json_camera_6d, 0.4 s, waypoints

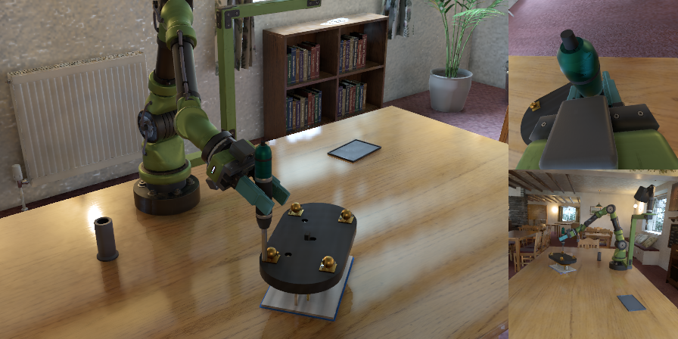R 34 54 1043, 69 64 -33, -63 33 -70, 35. Camera 718, -2 -91 -42
{"arm": {"position": [0.034, 0.054, 1.043], "rotation": [0.339, -0.692, -0.637, -0.635, 0.332, -0.698], "gripper": 0.035}}

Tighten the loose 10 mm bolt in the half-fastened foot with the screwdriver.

{"arm": {"position": [0.034, 0.056, 1.044], "rotation": [0.337, -0.690, -0.640, -0.635, 0.335, -0.696], "gripper": 0.000}}
